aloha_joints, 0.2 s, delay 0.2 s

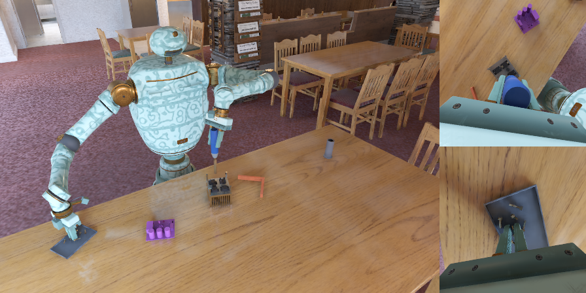R joints 11 59 -3 74 90 -99 -98, 379 -590 15, 0 0 -100, 89 45 0, 8. L joints 103 31 -89 114 116 -86 39, 439 30 278, 12 -31 -94, -94 -35 0, 32. Torso joints 319. Base. Camera 1409 -492 930, -74 42 -52, 50 86 -2
[1.803, 0.540, -1.559, 1.990, 2.019, -1.494, 0.678, 0.29, 0.185, 1.023, -0.051, 1.297, 1.572, -1.725, -1.717, 0.07, 0.319, 0.000, 0.000, 0.000]

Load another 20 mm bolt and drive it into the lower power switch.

[1.804, 0.541, -1.559, 1.992, 2.019, -1.495, 0.679, 0.00, 0.183, 1.023, -0.050, 1.296, 1.571, -1.724, -1.719, 0.00, 0.319, 0.000, 0.000, 0.000]
